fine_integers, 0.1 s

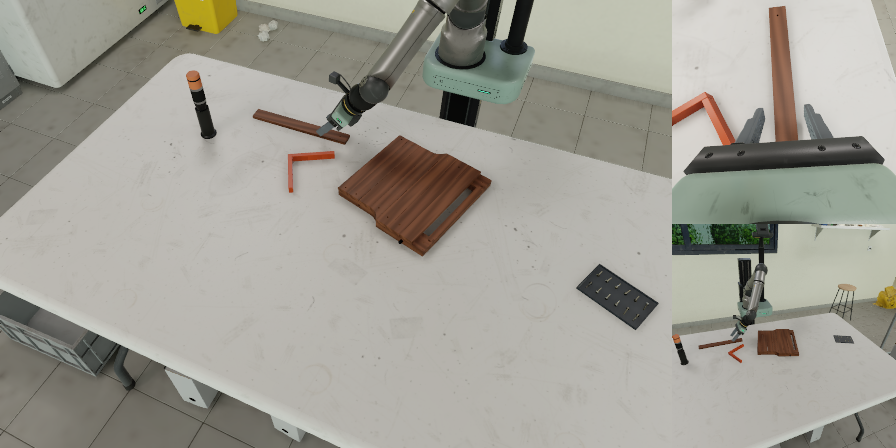R 541 -250 802, 0 -65 -76, -100 0 1, 56. Base. Camera 1634 326 1849, -56 -29 -77, -42 91 -3
54129,-25033,80202,18093,-18018,6690,5649,0,0,0

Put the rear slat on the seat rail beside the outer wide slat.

54040,-28538,80518,19137,-19056,5350,5649,-1,-16,1
